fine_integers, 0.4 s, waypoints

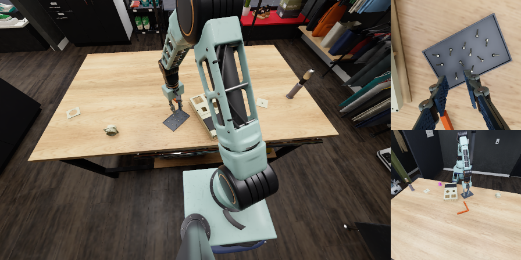R 500 192 809, -1 0 -100, -54 84 0, 32. Base. Camera -14 128 1427, 50 -5 -87, -9 -100 0
49961,19242,80901,8909,-30057,14,3162,0,0,0

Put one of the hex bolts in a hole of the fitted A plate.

50105,19241,79851,9466,-29895,-3,3155,1,0,0
